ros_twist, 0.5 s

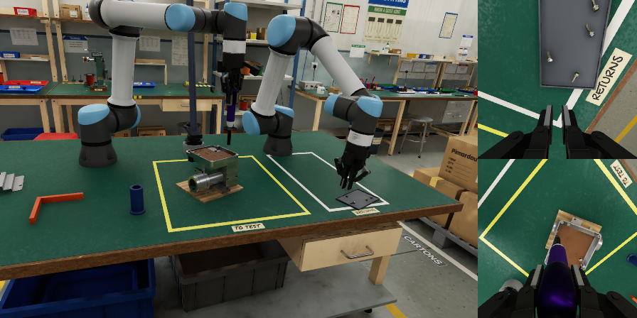R 373 57 336, 0 1 -100, 71 -71 -1, 34. L 612 419 86, -4 -7 -100, 92 39 -6, 11. Camera 1445 -292 544, -88 32 -36, 32 95 7

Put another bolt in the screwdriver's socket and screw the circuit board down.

right_twist: {linear: {x: 0.000, y: 0.000, z: 0.000}, angular: {x: 0.00, y: 0.00, z: 0.00}}
right_gripper: {position: 0.024}
left_twist: {linear: {x: 0.022, y: 0.046, z: -0.064}, angular: {x: 0.10, y: -0.06, z: -0.46}}
left_gripper: {position: 0.011}
